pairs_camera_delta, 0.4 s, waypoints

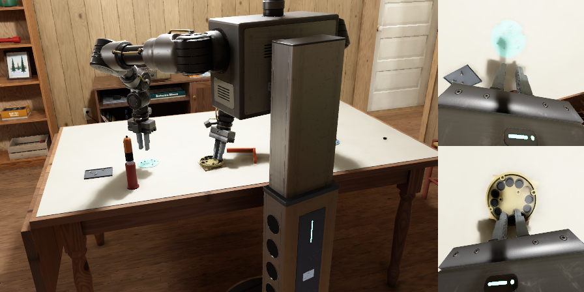R -6 44 1728, -20 97 16, -70 -26 67, 17. L -316 3 1683, 3 92 39, 90 15 -41, 21. Base. Camera 1509, -3 -92 -39

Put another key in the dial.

R: position x=+0 y=+2 z=+1 rotation rx=+0.1 ry=+0.1 rz=+0.2 grip=-6 | L: position x=+1 y=+0 z=+1 | base forward=+0 left=+0 turn_left=+0.1
